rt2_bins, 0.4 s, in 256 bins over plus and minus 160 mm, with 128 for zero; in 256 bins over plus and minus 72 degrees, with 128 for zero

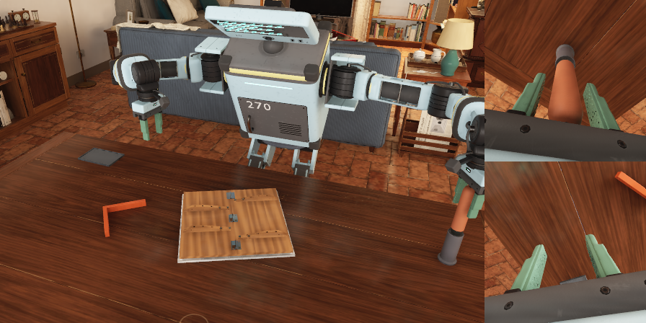R 422 -323 187, 0 1 -100, 99 -17 0, 54. L 499 622 180, 0 -1 -100, -90 -44 0, 53. Base. Camera 1483 380 784, -82 -30 -50, -34 94 1

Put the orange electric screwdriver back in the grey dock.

0 128 128 128 128 128 128 130 128 128 133 128 128 128 131 128 128 128
